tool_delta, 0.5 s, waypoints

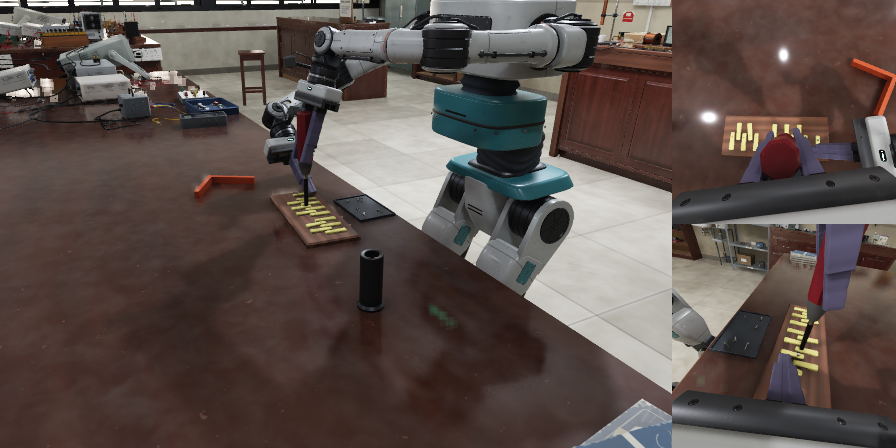R -66 454 1232, 39 58 -71, -87 0 -49, 0. L -80 344 1169, -27 95 -17, -52 1 86, 33. Base. Camera 489, 0 40 91, 100 0 0

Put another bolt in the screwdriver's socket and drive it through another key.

R499500500500500500500 L499500504500500500467 B500500500
